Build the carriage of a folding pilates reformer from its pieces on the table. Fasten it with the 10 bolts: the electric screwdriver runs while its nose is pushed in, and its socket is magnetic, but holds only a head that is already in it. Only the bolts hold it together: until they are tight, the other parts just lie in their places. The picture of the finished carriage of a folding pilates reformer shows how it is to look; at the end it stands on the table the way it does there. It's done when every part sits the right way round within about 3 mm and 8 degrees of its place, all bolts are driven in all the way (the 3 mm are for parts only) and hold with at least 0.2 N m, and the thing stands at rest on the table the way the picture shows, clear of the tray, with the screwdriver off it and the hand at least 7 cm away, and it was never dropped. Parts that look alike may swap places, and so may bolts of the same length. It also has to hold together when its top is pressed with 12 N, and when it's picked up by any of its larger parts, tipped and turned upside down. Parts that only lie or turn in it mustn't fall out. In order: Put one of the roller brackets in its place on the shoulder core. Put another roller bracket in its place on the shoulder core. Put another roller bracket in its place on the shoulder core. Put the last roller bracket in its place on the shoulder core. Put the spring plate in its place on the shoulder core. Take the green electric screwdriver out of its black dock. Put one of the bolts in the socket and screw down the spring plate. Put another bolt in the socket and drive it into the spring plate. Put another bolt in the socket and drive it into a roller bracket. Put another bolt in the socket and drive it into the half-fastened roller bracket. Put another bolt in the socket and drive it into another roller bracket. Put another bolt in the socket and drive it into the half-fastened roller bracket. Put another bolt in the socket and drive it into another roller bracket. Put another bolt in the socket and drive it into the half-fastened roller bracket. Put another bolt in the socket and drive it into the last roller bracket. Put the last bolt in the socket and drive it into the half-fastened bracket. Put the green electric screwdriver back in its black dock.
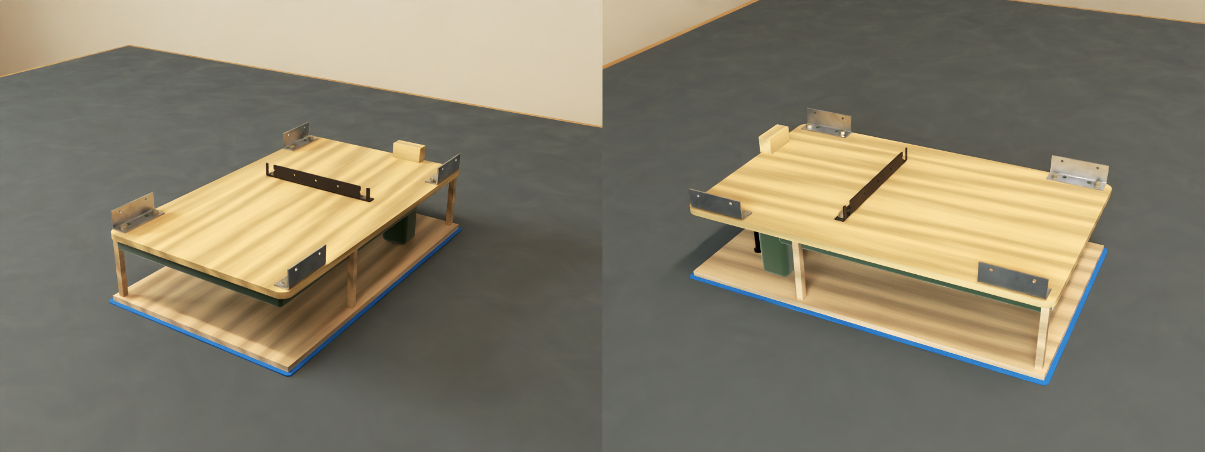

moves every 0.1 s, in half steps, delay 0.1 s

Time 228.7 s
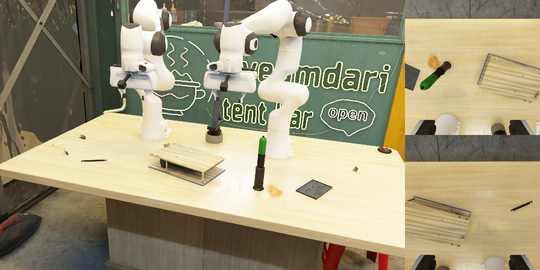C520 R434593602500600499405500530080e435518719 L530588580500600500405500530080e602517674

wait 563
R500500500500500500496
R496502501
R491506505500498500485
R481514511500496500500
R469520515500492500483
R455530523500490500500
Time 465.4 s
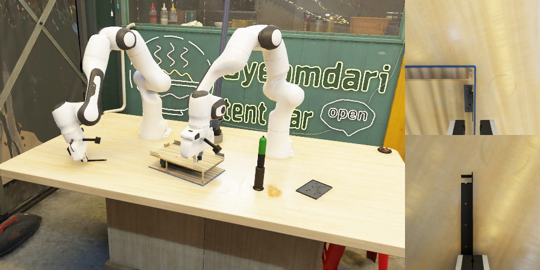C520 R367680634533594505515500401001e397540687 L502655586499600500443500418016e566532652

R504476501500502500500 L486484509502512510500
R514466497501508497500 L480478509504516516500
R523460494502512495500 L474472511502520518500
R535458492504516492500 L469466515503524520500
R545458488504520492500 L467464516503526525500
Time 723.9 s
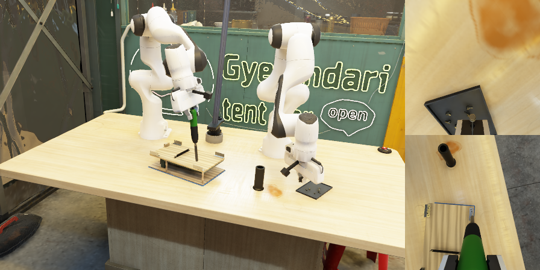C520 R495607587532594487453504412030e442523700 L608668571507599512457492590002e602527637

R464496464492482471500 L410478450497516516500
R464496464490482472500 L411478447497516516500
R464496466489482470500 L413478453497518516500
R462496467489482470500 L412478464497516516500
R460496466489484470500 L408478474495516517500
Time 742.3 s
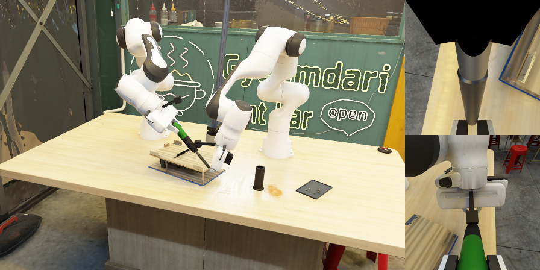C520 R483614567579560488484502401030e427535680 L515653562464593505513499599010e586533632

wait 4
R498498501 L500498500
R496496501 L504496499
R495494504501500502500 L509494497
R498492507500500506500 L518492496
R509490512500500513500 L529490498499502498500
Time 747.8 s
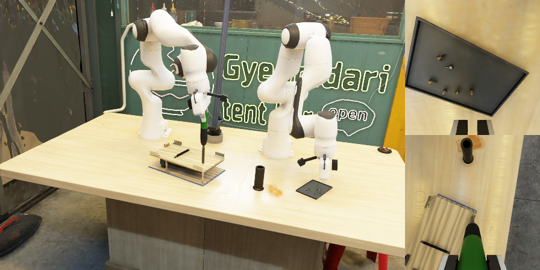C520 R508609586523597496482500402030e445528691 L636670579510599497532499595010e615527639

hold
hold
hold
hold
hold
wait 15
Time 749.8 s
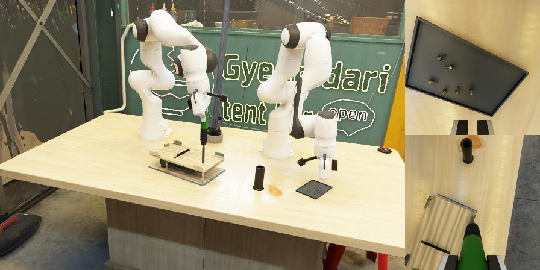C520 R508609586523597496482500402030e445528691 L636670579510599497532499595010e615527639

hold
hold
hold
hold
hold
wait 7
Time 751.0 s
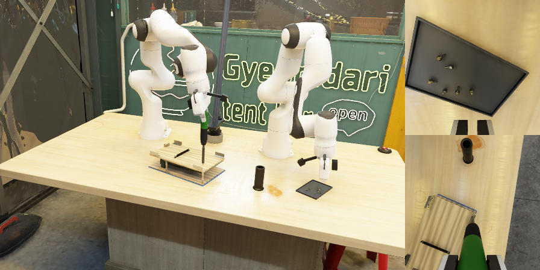C520 R508609586523597496482500402030e445528691 L636670579510599497532499595010e615527639

hold
hold
hold
hold
hold
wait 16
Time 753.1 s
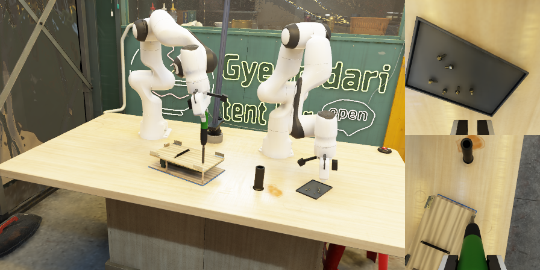C520 R508609586523597496482500402030e445528691 L636670579510599497532499595010e615527639

hold
R500502500 L500508500500498500500
R500508500 L500520500500496500500
R500514500 L501530502500494500500
R500518500 L500534500500494500500
R497516499 L499530498
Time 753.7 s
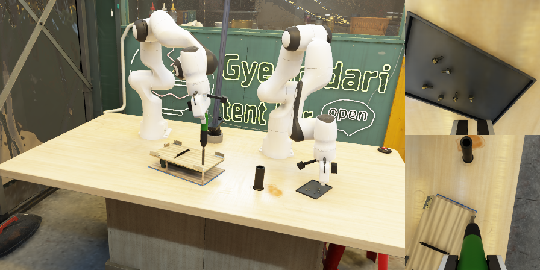C520 R508610586523597496482500402030e445528690 L636674580510599498530499595010e615529635

R497512499 L500526500
R497506499 L500516500
R497506499 L501510502
hold
R497502499 L501502502
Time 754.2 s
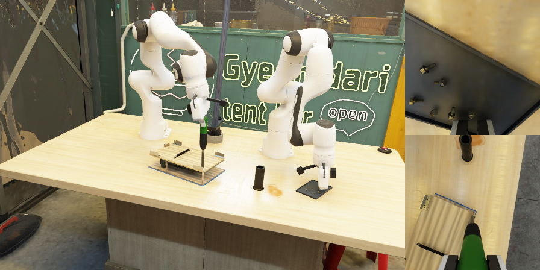C520 R507614585523597496482500402030e445529689 L636680580510599498529499596010e616533629

R500502500 L500502500
R500504500 L500504500
R500504500
L501502502
hold
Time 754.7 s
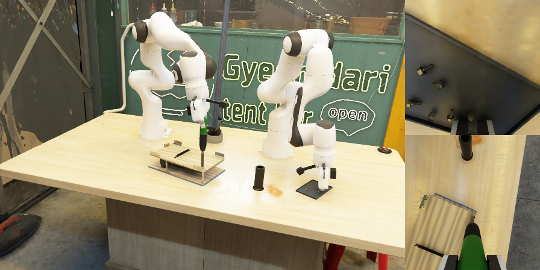C520 R507615585523597496482500402030e445529689 L636680580510599498528499596010e616533628

hold
hold
hold
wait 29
R501500504 L500502500
R502502506 L499502498500500500490
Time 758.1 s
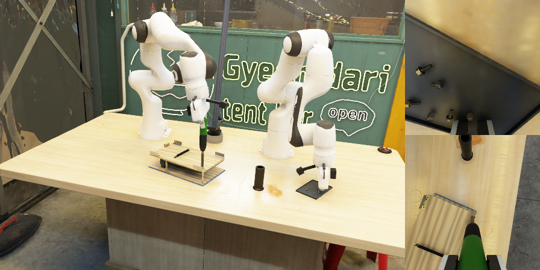C520 R507615585523597496482500402030e445529689 L636681580510599498529499596010e616533628

hold
L500500500
hold
R499500498
R499502496
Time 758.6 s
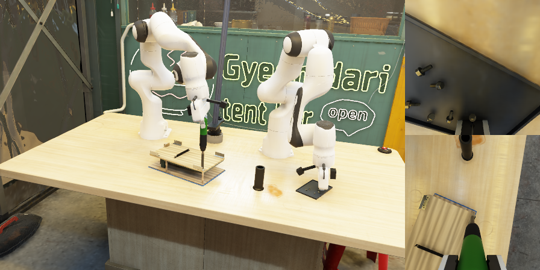C520 R507615586523597495482499402030e445529689 L636681580510599498528499596002e616533628

R497502492
R497502492
hold
R501502502
R502502506
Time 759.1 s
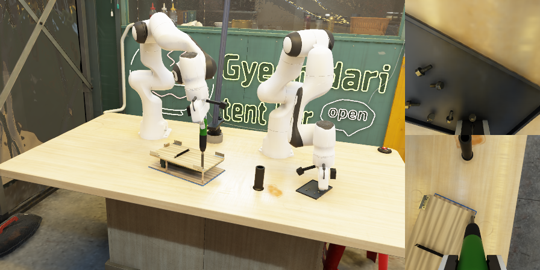C520 R507616585523597497482501402030e445530688 L636681580510599498529499596002e616533628

R503502508
hold
R499502498
R498502494
R497502492
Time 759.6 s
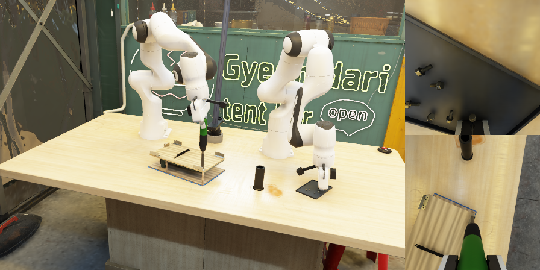C520 R507616585523597496482500402030e445529689 L636681580510599498528499596002e616533628

R499502496
R501502502
R501502504
R501502502
R499504498
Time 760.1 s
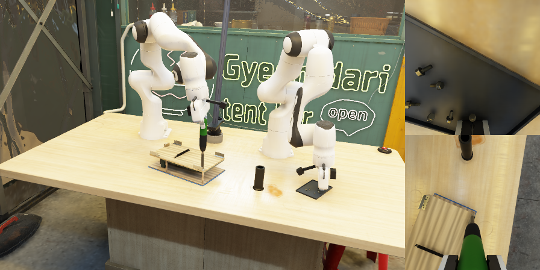C520 R507616585523597496482500402030e445529689 L636681580510599498529499596002e616533628

hold
R499506498
R500508500
hold
R498508501
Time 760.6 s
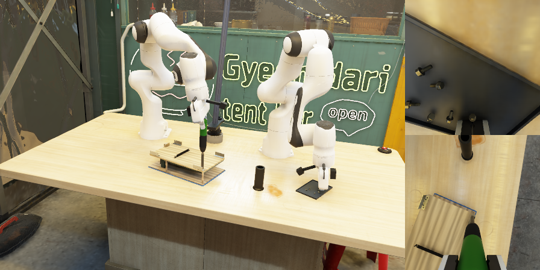C520 R507616585523597496482500402030e445529688 L636681580510599498529499596002e616533628

R498510501
hold
hold
R500508500
hold
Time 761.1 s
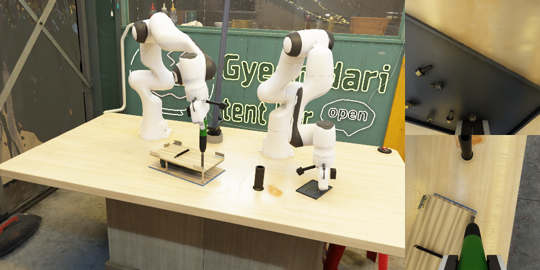C520 R507616585523597496482500402030e445529688 L636681580510599498529499596002e616533628

hold
hold
R500508500
hold
hold
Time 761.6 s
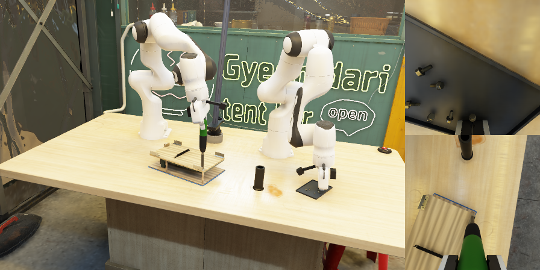C520 R507617585523597496482500402030e445529688 L636681580510599498529499596002e616533628

R500508500
hold
hold
R500508500
hold
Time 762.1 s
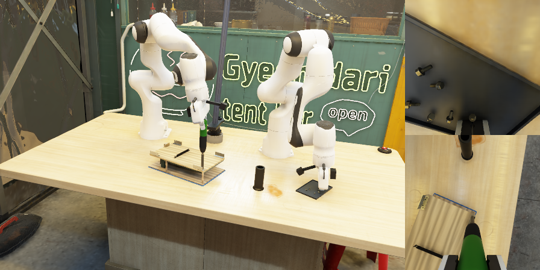C520 R507617585523597496482500402030e445529688 L636681580510599498529499596002e616533628

hold
R500508500
hold
hold
R500508500
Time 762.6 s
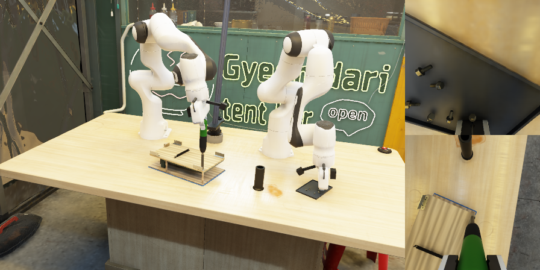C520 R507617585523597496482500402030e445530688 L636681580510599498529499596002e616533628

hold
hold
R500508500
hold
hold
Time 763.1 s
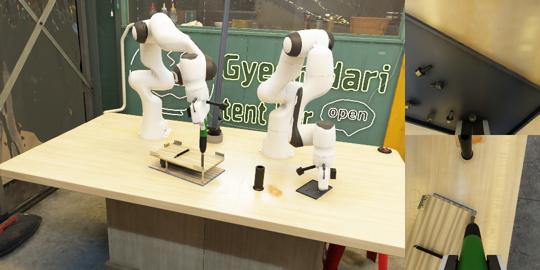C520 R507617585523597496482500402030e445530688 L636681580510599498529499596002e616533628

R500508500
hold
hold
hold
hold
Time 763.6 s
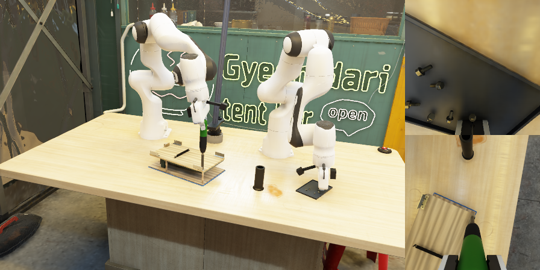C520 R507617585523597496483500401030e445530688 L636681580510599498529499596002e616533628

hold
R500508500
hold
hold
hold
hold
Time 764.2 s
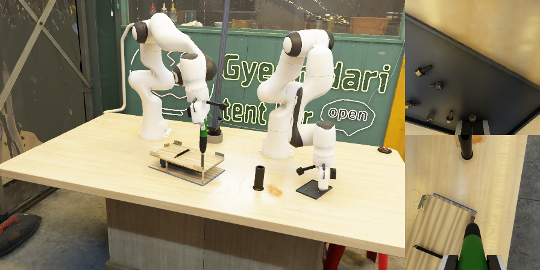C520 R507617585523597496482500402030e445530688 L636681580510599498529499596002e616533628

hold
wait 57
L500498500
R498506501 L500494500
R498502501 L497488499
R500496500 L495480498
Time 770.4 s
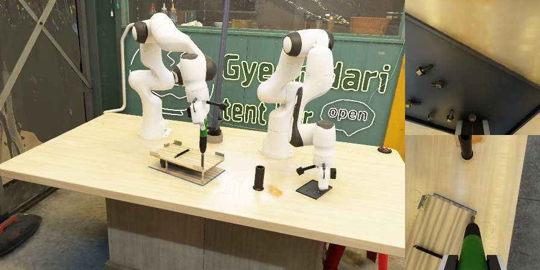C520 R507617585523597496482500402030e445530688 L636680580510599498529499596002e616533629

R501490502 L489468493501500502500
R501478502 L477456489e487472541
R499464503499500498500 L465446485499498504500
R492452501500500494500 L450438480
R480456499498498488500 L442434476501498504500
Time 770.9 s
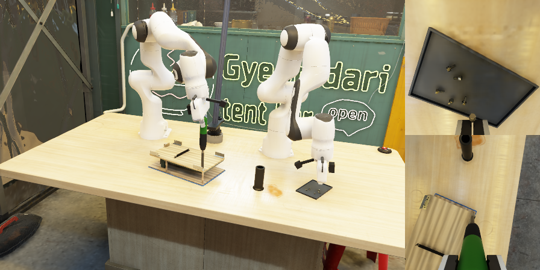C520 R507613586523597496482500402030e445528690 L631671578509600498528500596002e613527637

R466456493498498482500 L433430473502500506500
R457458488496500478500 L428432473503500508500
R447464483497500474500 L423436475503498508500
R442472481495498470500 L417446481503498508500
R440480475494498466500 L410454488502498510500
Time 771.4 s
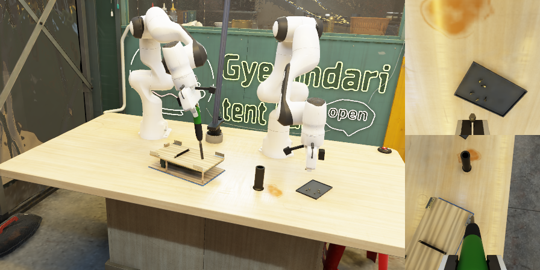C520 R498602584540592494484500401030e441525695 L614654571504600499526500596002e608521652

R442490470493498464500 L406462493502498512500
R443502465496498465500 L404466499502498512500
R448510461496498465500 L399470502502498512500
R457518458495500468500 L396474501503498514500
R467524461494500472500 L395478498504496516500
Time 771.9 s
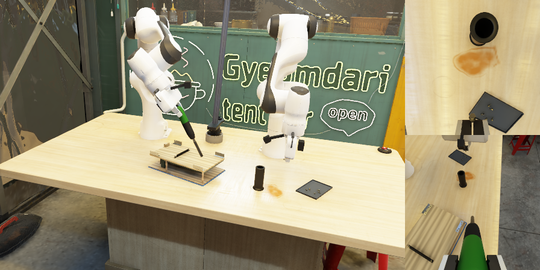C520 R483601575566574491487500401030e434527692 L589644569495600501524500597002e604519659

R478526468496500478500 L395482493504496518500
R487522475498500484500 L397486491504496518500
R496518484498500488500 L398486488504496518500
R503512490 L398490488505496519500
R507506495 L398500488503496520500
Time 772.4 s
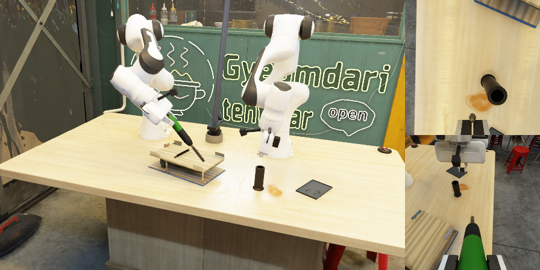C520 R478607567579561489487499401030e428532683 L561639567481598504520500598002e599520657

R506502498 L398510488503496520500
R502502499499500498500 L399522485503496520500
L403530486504494522500
L410538488503494520500
L420538491502496516500
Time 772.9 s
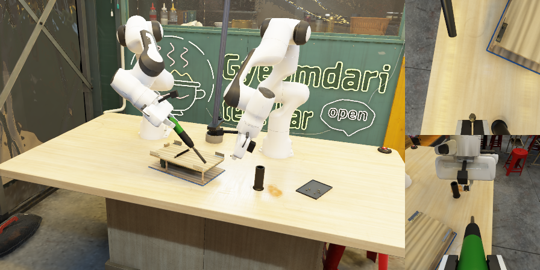C520 R479609567579560489487499401030e428533682 L534642564463593507516499599002e593524645

L431540493502496512500
L445536494502496510500
L460532495500498506500
L475522496
R500498500 L486514497499500503500
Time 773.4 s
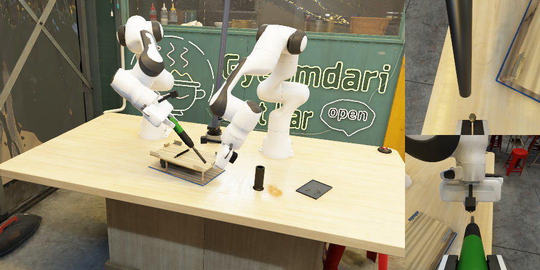C520 R479609567579560489487499401030e428533682 L517651562454588507513499599002e587532634

L492508501
hold
hold
hold
hold
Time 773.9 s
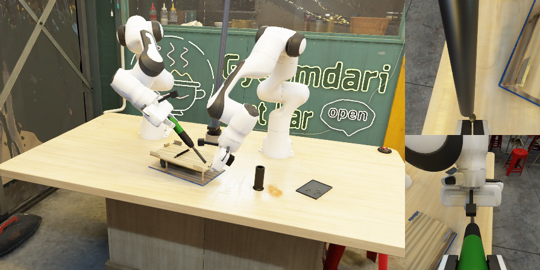C520 R479609567579560489487499401030e428533682 L515653562453588507513499599002e586533632

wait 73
R500498500502500499500
R502500499504504499500
R502502499508508497500
R503506501514516497500
R504506501518524496500
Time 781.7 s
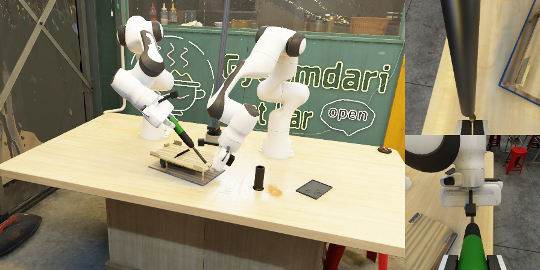C520 R479609567579560489484502401030e428533682 L515653562453588507513499599002e586533632

R507508502520526497500
R505508502522526496500
R504508501520524497500
R504506499518520498500
R506506500512514498500
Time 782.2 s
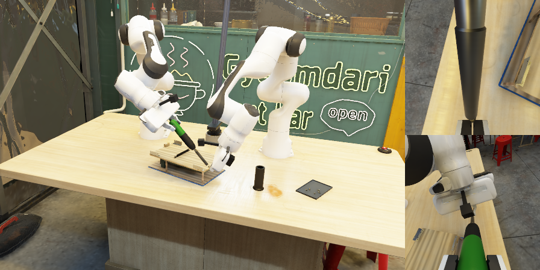C520 R481611567578560482462521410030e430532683 L515653562453588507513499599002e586533632

hold
R502502499
R501500497500500500500
R502502499
R502500499
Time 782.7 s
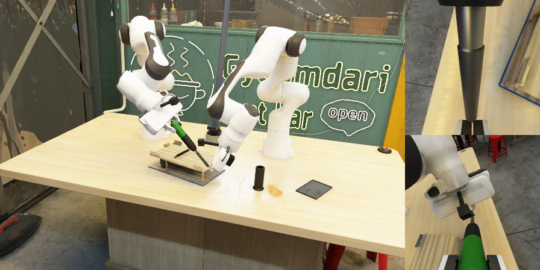C520 R482613567577561480457526414030e431532683 L515653562453588507513499599002e586533632

R502500499496494499500
R503498501491490499500
L499498498
R501500502502502499500
R500502500510510498500
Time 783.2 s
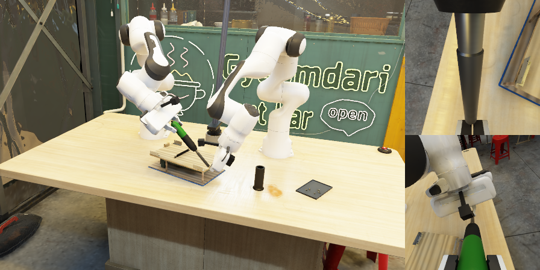C520 R482613567577560481461522411030e430532683 L515653562453588507513499599002e586533632

R499504498514516497500
R499502498512514498500
R501500497
R501498497496496501500
R502498499490490502500
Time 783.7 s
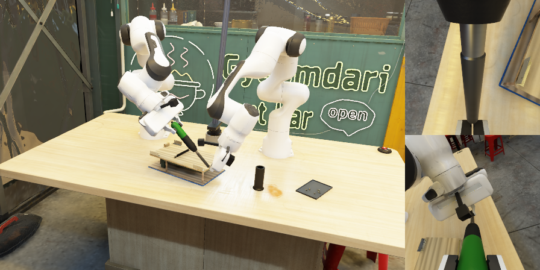C520 R482613566576561479453530417030e431532683 L515653562453588507513499599002e586533632

R501498502487486500500
R501498504487486500500
R499500503494494500500
R501500502502502499500
R500500500510510498500
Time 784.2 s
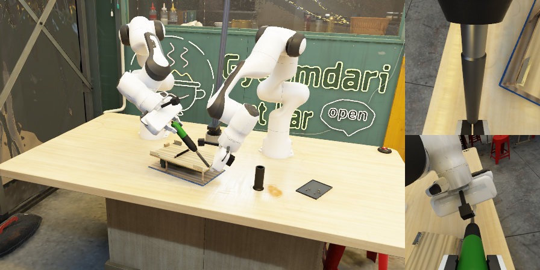C520 R482613567577560481461522411030e430532683 L515652562453588507513499599002e586533632

R500500500514516497500 L500500500
R500498500512514498500
R500498500508508499500
hold
hold
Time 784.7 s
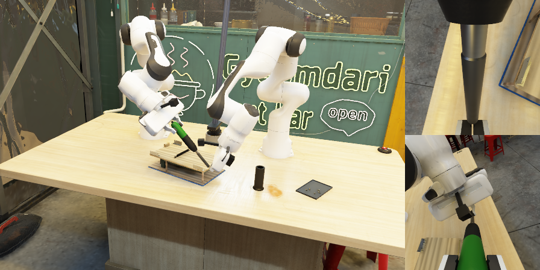C520 R482613567576561478452530418030e431532683 L515653562453588507514499599002e586533632

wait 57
L500502500500500500515
L500502500500500500508
hold
R500498500
hold
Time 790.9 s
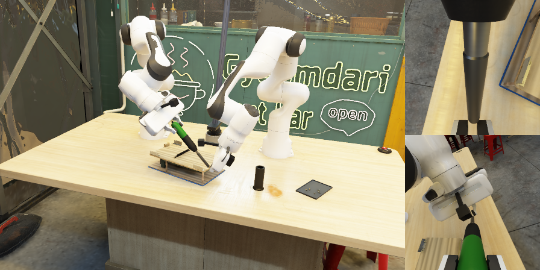C520 R482613567576562479452531418030e431532683 L515653562453588507513499599009e586533632

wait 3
L502498499
R496498501 L504496501
R498496505500500500500 L510494498500498500500
R502494510499500504500 L516494498
R511492519502500510500 L525492497502494499500
R522492530502502516500 L532488499506490498500
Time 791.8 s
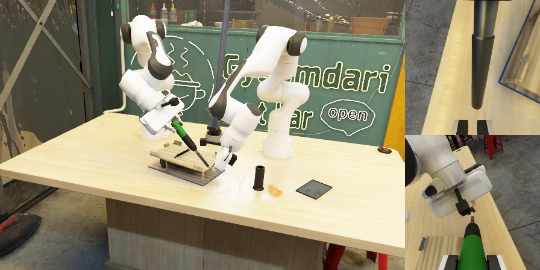C520 R482613568575563479451530418030e432531685 L517652562453588506513499599009e587532633

R534492541504502522500 L538488499507486495500
R547492553504502528500 L545492501511480494500
R558490560505500532500 L549494506512476493500
R566486565506500534500 L553494506514472493500
R572488570506502534500 L551496507514468493500
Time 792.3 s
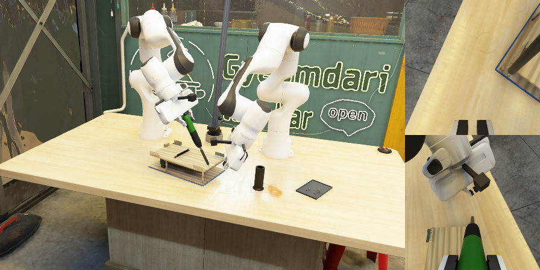C520 R494611581556580480444520420030e439525695 L529649562455589506494490599009e590529637

R575490573505502530500 L551496507514466493500
R576490575504500528500 L550496508516468492500
R575486577505500526500 L553496506516468492500
R577484577504500522500 L553498506516468492500
R573488573503500520500 L551496507514468491500
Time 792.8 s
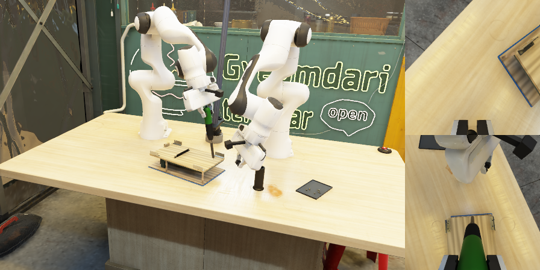C520 R513608601532593483438507422030e445521706 L543648564459591506463478590009e593525643

R566494565504500516500 L551496507514468491500
R558498556502500512500 L551498507514466491500
R546502545503500508500 L554500508514466493500
R534504535502498506500 L553498506512466493500
R521506522501498504500 L555498506512466491500
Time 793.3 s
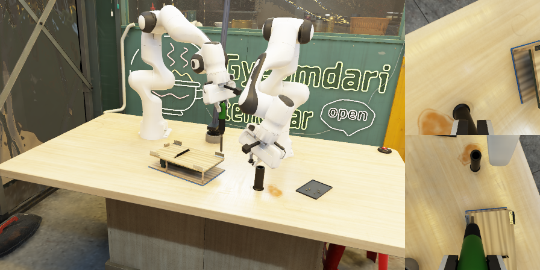C520 R528607616520597485437501422030e448520711 L557648566464593506436471571009e597523647

R512506510 L555498506512466491500
R503504503 L553500506512466491500
L553500504512466491500
L551502505512468491500
L553506506512468491500
